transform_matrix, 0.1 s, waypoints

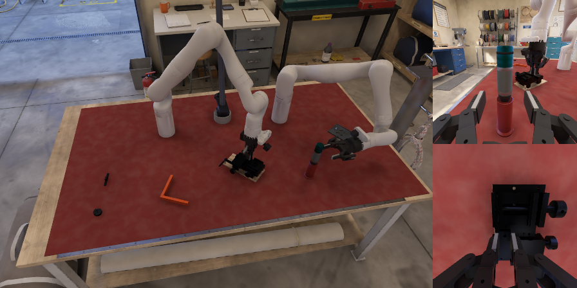R 385 59 89, 0 0 -100, 69 -72 0, 16. L 482 410 144, 17 -98 0, -98 -17 0, 58. Camera 1264 -256 1093, -69 12 -71, 17 98 0
right matrix: 0.722 0.692 -0.002 0.385 0.692 -0.722 -0.004 0.059 -0.005 0.001 -1.000 0.089; gripper: 0.016
left matrix: 0.001 -0.985 0.173 0.482 0.001 -0.173 -0.985 0.410 1.000 0.002 0.001 0.144; gripper: 0.058

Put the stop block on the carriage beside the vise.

right matrix: 0.722 0.691 -0.003 0.388 0.691 -0.722 0.010 0.062 0.005 -0.009 -1.000 0.081; gripper: 0.000
left matrix: 0.004 -0.985 0.174 0.482 0.004 -0.174 -0.985 0.410 1.000 0.005 0.003 0.144
